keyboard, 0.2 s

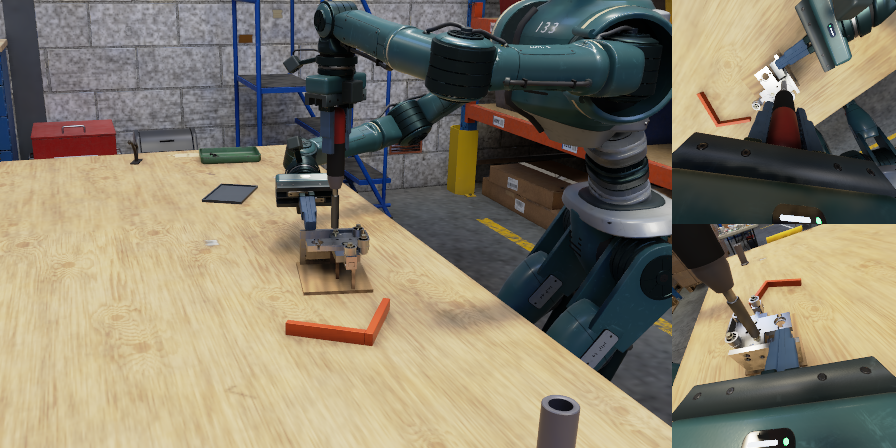R -42 422 1310, 13 37 -92, -99 0 -14, 0. L 3 276 1294, 0 100 0, 62 0 78, 31. Base. Camera 1267, 0 31 95, 100 -1 0

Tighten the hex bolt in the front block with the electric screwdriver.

L> f5 x31
